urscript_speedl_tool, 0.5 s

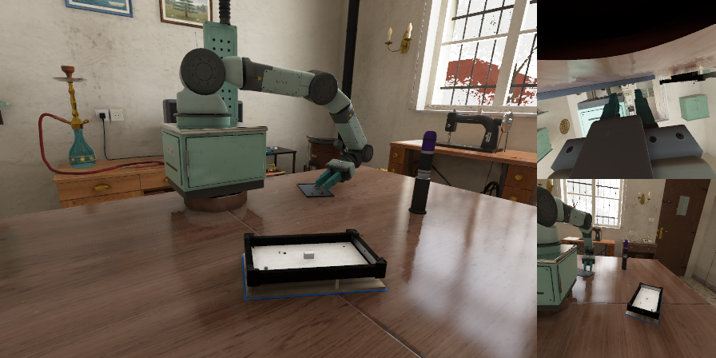R 197 272 942, -72 41 -57, 62 -1 -79, 30. Camera 307, 0 27 96, 100 -2 0

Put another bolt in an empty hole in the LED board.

speedl(in_tool([0.016, 0.002, 0.008, 0.01, -0.01, -0.02]), a=5)
rq_move(224)
